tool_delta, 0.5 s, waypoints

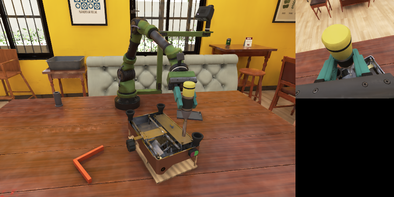R 133 259 525, 10 56 -82, -99 1 -12, 38. Camera 535, 0 42 91, 100 -1 0

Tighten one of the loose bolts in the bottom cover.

R476500509500500500490
